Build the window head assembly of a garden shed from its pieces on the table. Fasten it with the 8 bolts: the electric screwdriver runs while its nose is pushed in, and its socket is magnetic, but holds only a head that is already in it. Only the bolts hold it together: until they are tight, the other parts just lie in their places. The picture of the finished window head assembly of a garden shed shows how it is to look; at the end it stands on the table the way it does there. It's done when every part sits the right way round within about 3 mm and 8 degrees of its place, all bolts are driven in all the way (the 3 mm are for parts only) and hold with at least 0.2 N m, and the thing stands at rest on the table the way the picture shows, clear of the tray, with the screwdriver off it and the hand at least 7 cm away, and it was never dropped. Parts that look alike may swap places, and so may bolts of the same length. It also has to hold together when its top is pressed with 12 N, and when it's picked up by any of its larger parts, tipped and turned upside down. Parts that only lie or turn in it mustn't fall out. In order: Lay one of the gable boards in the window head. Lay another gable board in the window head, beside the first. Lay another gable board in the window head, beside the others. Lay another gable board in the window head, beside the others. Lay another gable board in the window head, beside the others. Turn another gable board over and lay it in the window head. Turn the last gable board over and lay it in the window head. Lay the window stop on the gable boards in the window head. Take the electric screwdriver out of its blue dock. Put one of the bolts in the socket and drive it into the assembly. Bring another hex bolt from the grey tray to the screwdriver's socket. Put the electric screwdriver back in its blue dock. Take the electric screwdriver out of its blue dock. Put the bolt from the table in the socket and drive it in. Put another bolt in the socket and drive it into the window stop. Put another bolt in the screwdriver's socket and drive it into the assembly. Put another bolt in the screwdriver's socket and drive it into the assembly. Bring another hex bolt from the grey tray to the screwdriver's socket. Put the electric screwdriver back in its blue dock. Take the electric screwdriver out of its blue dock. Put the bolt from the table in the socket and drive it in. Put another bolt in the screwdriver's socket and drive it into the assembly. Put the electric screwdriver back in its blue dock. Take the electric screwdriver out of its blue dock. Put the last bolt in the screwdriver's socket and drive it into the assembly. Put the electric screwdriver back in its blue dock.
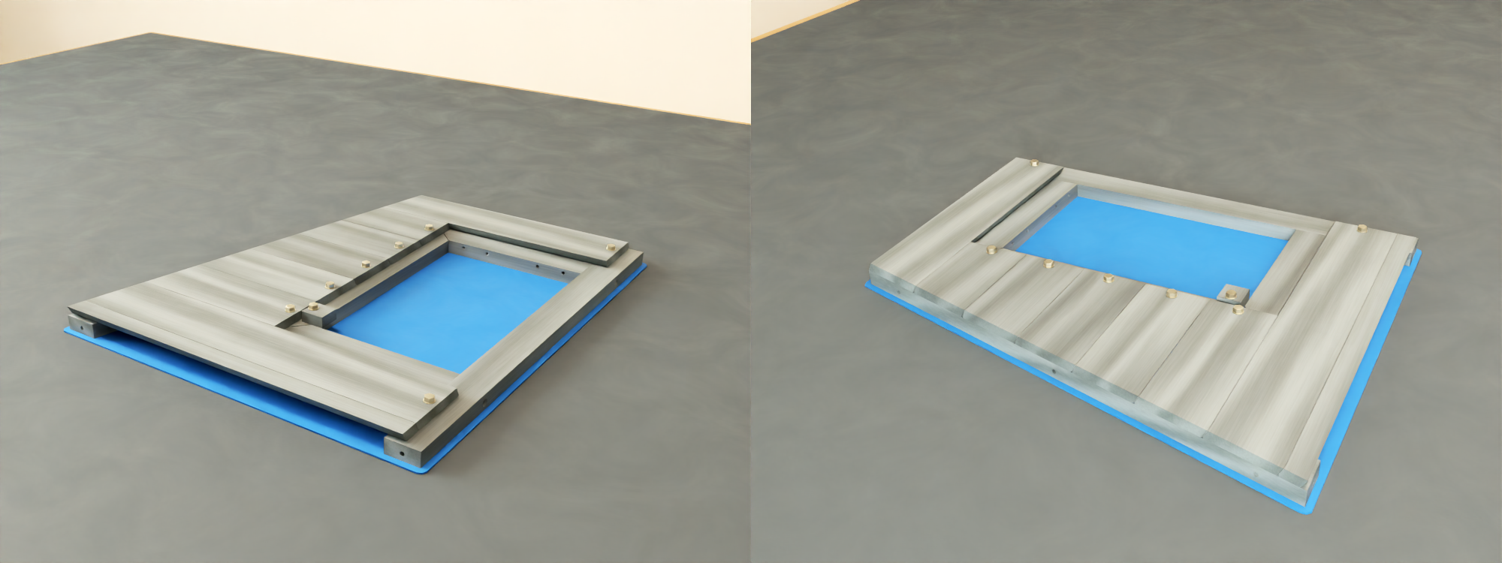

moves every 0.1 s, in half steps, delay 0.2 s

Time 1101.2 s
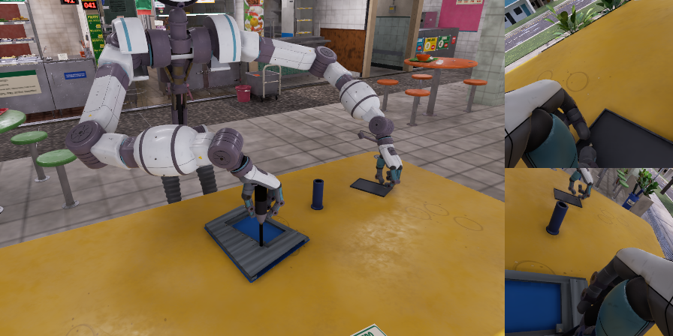C524 R506638478493600500596507526020t522532652i534568653m509577654e378589500 L636669573489599494465501594003t525459633i527424635m508446593e586558685

Rt508531491i498493497
R498520499 L501502498
R498520499t505530490i498491496
hold
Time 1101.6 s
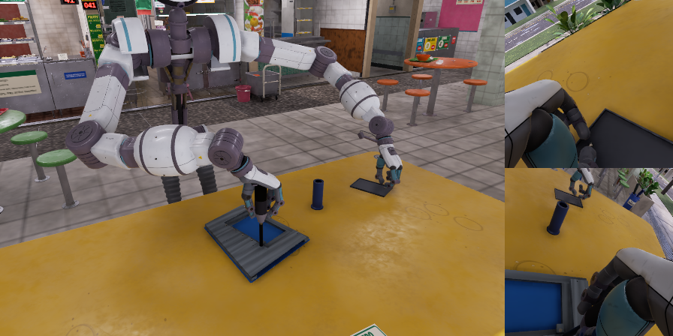C524 R506638478493600500596507527020t521532652i533567653m510577654e378589500 L636669573489599494465501594003t525459633i527424635m508446593e586558685

hold
hold
hold
hold
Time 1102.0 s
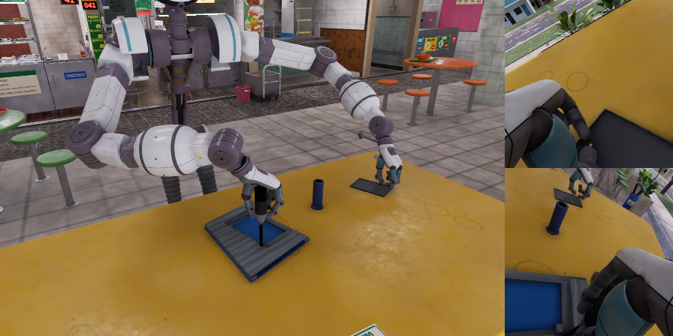C524 R506638478493600500596507527020t522532652i533567653m510577654e378589500 L636668573489599494465501594003t525459633i527424635m508446593e586558685

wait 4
Lt500499500
hold
L500500500503494499500t500496499i500503499m500500499
L501500503503486499500t500494498i500505498m500501496
L501500503500480500500t500491496i501508496
L496502503502476501500m500500496
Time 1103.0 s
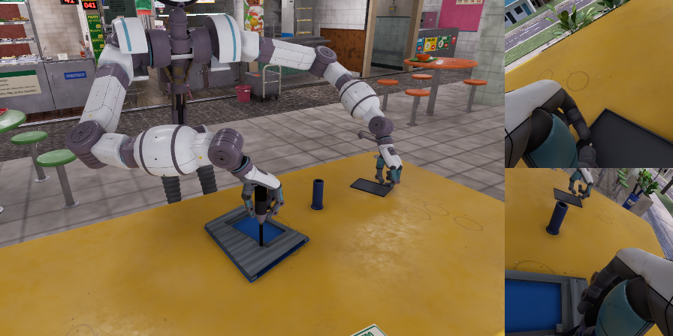C524 R506638478493600500596507527020t522532652i533567653m510577654e378589500 L636668574490599495461501592000t525457633i527426635m508446593e586556685

L496500503503472499500t499504502i499497502m500500503
L498498504501470498500m500500503
L498498504501468498500t500506503i499496503m500500503
L497500505503466499500m500499501
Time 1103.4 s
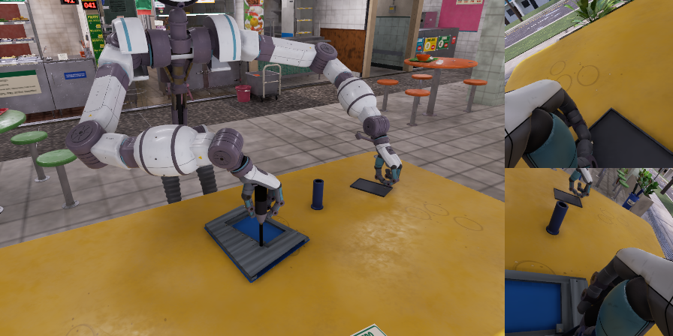C524 R506638478493600500596507527020t522532652i533567653m510577654e378589500 L636668575492599494442500582000t524454632i527428634m509447591e586552687

L498500504503464499500m500499501
L498498504501464498500
L498498504501464498500
L498498504501464498500
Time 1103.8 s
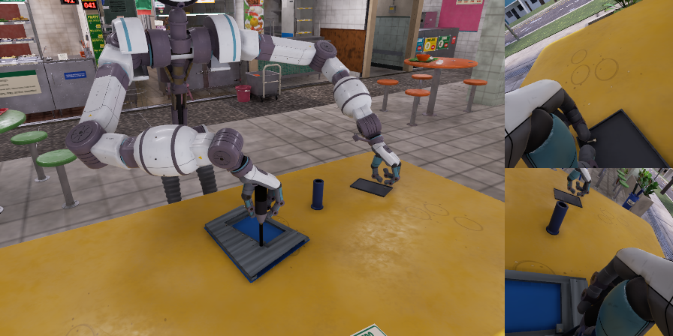C524 R506638478493600500596507527020t522532652i533567653m510577654e378589500 L635667576494600493425500566000t524457633i527427635m509446593e586552688

L498498504501466498500
L496500505500466500500
L496500503500464500500
L498500504501464498500
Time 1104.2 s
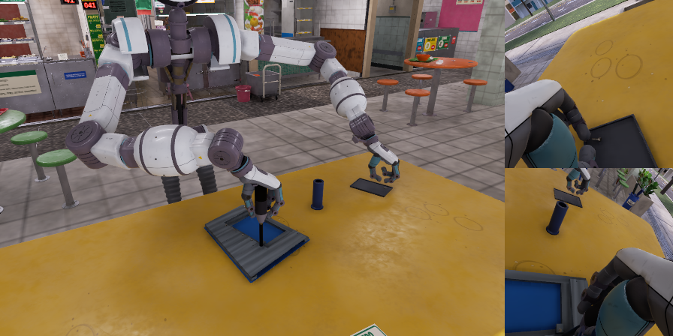C524 R506638478493600500596507527020t522532652i533567653m510577654e378589500 L635666577497600491410501544000t524457633i527427635m509446593e585553689

L498500504501466498500
L496500503500466500500
L496500503500464500500
L496500503500464500500
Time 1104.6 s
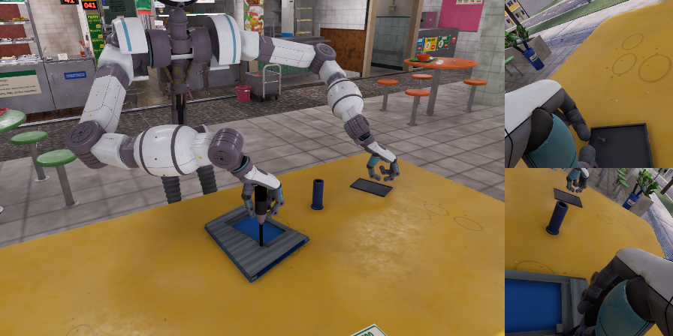C524 R506638478493600500596507527020t522532652i533567653m510577654e378589500 L635665579500599490402502519000t524457633i527427635m509446593e585556688

L496500503500466500500
L497500505500466500500
L498502504502470501500
L499502502501476503500
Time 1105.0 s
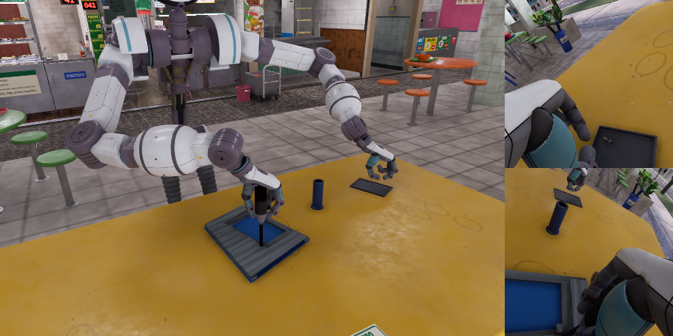C524 R506638478493600500596507527020t522532652i533567653m510577654e378589500 L634664580504599488401503489000t524457633i527427635m509446593e584561685

Rm498482492 L499502502502482501500
L498502499500490500500
L499502497500496500500
Rt502529491
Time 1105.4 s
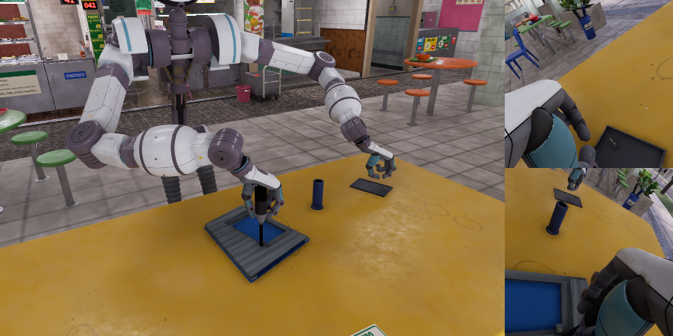C524 R506638478493600500596507527020t522532652i533567653m509577654e378589500 L634664581505599489403502476000t524457633i527427635m509446593e584564684

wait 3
R498518499
R498516499
R498512499500498500500
R497508501500494500500
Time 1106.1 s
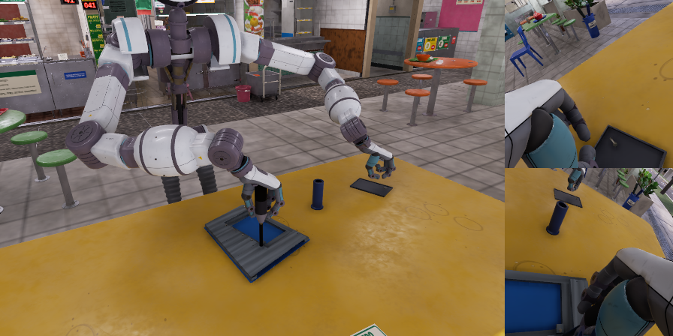C524 R506638478493600500596507527020t522532652i533568653m508577654e378589500 L634664581505599489403502475000t524457633i527427635m509446593e584564683

R497504501500490500500
R498502499500488500500t501529491 L500502500
R498502499500488500500
R498502499500492500500
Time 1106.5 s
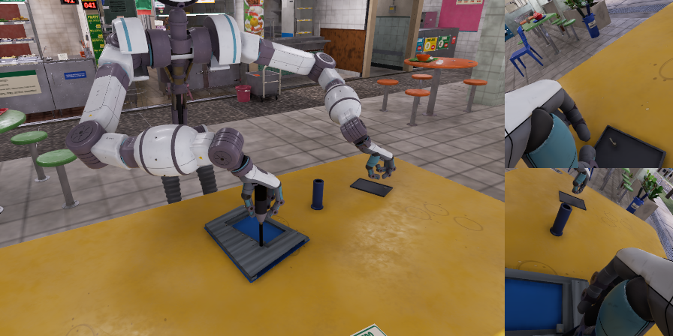C524 R505637478493600499594506533020t523532652i533568653m508577654e379588500 L634664580505599489403502475000t524457633i527427635m509446593e584564683

R498498499500498500500
R500494500500504500500
R500492500500506500500
hold
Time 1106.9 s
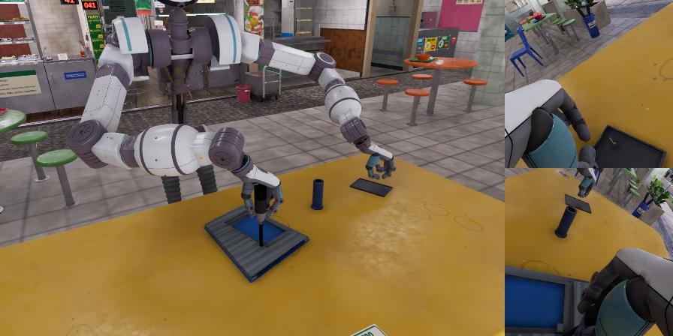C524 R505636478493600500594506534020t522532652i533568653m508577654e379588500 L634665580505599489403502475000t524457633i527427635m509446593e584564684

hold
Rt501529491
hold
hold
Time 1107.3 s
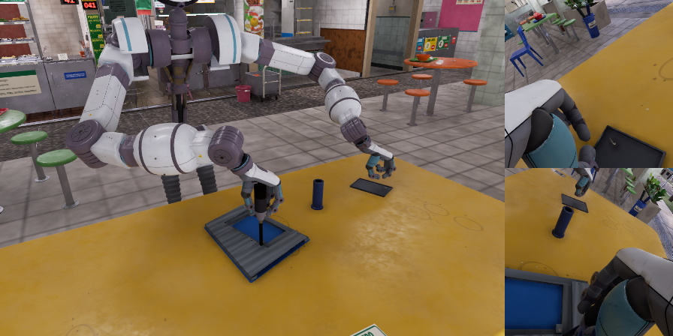C524 R505636478493600500594506533020t522532652i533568653m508577654e379588499 L634664580505599489403502475000t524457633i527427635m509446593e584564683

hold
hold
Rt500529491
hold
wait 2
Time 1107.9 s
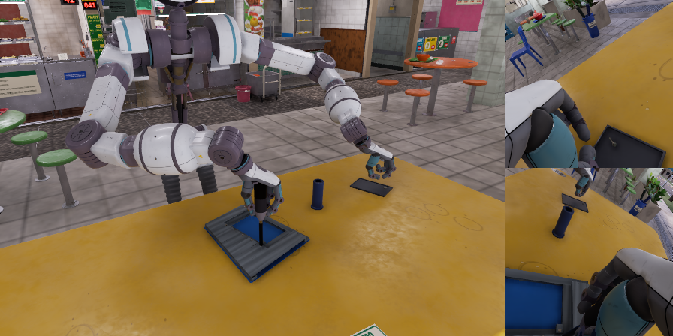C524 R505636478493600500594506533020t522532652i533568653m508577654e379588499 L634665580505599489403502475000t524457633i527427635m509446593e584564683

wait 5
L501502498500498500500t500501500i500499500
L502504490500492500500
L504508482500482500500t500502500i500498500
L506514469500474500500
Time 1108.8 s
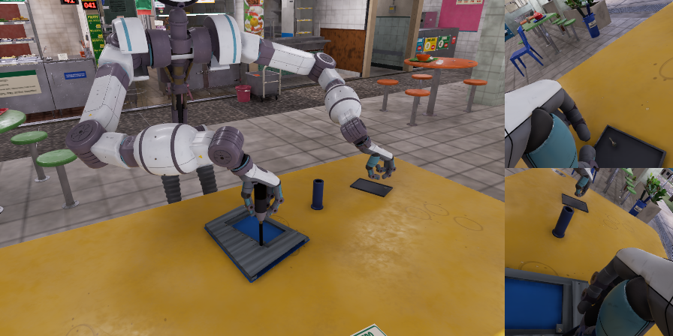C524 R505636478493600500594506533020t522532652i533568653m508577654e379588499 L634665580505599489404502474001t524457633i527426635m509446593e584566682

L507518466502470501500t500502500
L505518471503474499500
L504518482501482498500
L502516492
